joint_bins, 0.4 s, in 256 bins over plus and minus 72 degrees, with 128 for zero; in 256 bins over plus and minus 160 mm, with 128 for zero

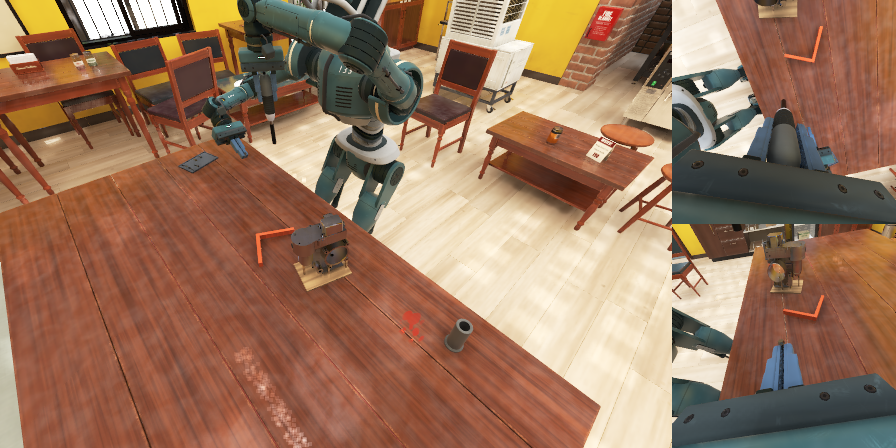R joints 32 57 -38 106 -67 66 -69, 417 -152 187, 0 85 -53, 100 5 8, 3. L joints 126 16 -92 93 -55 97 138, 373 8 429, 1 1 -100, 86 -50 0, 30. Torso joints 399. Base. Camera 802 780 766, -48 -53 -70, -75 66 1

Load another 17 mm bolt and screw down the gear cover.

124 114 126 140 127 109 141 1 128 128 128 128 128 128 128 1 128 128 128 128
